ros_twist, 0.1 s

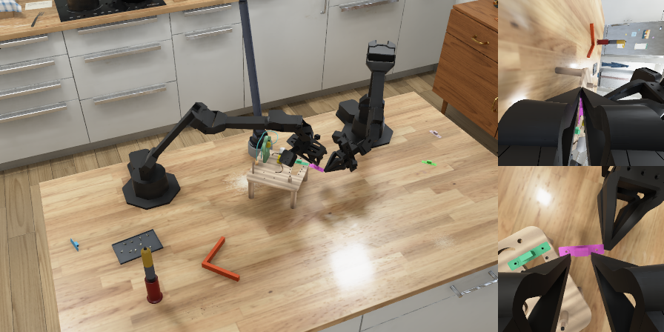R 315 72 148, -2 36 -93, 93 35 11, 25. L 343 110 129, 9 -93 -36, 0 -36 93, 0. Camera 1589 -671 1310, -73 28 -63, 37 93 -1

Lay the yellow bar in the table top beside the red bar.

right_twist: {linear: {x: 0.002, y: 0.004, z: -0.039}, angular: {x: -0.06, y: 0.03, z: 0.00}}
right_gripper: {position: 0.025}
left_twist: {linear: {x: 0.000, y: 0.000, z: 0.000}, angular: {x: 0.00, y: 0.00, z: 0.00}}
left_gripper: {position: 0.000}
